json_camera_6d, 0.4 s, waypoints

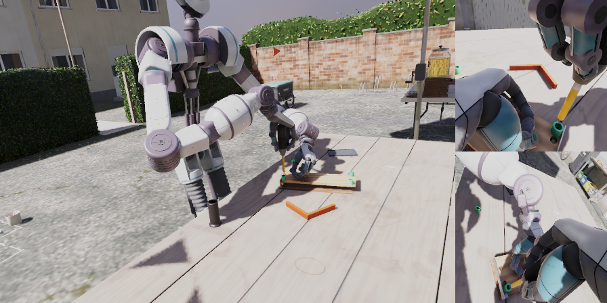R 233 -21 1293, 1 97 26, 93 -11 36, 25, tips 22 36 153, 33 79 153, 8 83 153. L 299 113 1332, -51 86 2, -37 -25 89, 0, tips 24 -50 132, 28 -67 135, 9 -55 81. Base. Camera 1352, -11 -95 -31
{"right": {"position": [0.233, -0.021, 1.293], "rotation": [-0.373, -0.235, 0.898, 0.928, -0.109, 0.357], "gripper": 0.025, "thumb": [0.022, 0.036, 0.153], "index": [0.033, 0.079, 0.153], "middle": [0.008, 0.083, 0.153]}, "left": {"position": [0.299, 0.113, 1.332], "rotation": [-0.775, -0.445, -0.448, -0.375, -0.247, 0.894], "gripper": 0.000, "thumb": [0.024, -0.050, 0.132], "index": [0.028, -0.067, 0.135], "middle": [0.009, -0.055, 0.081]}, "base": [0.000, 0.000, 0.000]}

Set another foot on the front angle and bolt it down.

{"right": {"position": [0.233, -0.007, 1.299], "rotation": [-0.374, -0.248, 0.894, 0.927, -0.119, 0.355], "gripper": 0.009, "thumb": [0.023, 0.062, 0.144], "index": [0.032, 0.071, 0.151], "middle": [0.009, 0.068, 0.147]}, "left": {"position": [0.299, 0.113, 1.332], "rotation": [-0.776, -0.445, -0.448, -0.375, -0.247, 0.894], "gripper": 0.000, "thumb": [0.024, -0.052, 0.131], "index": [0.028, -0.065, 0.134], "middle": [0.009, -0.055, 0.081]}, "base": [0.000, 0.000, 0.000]}
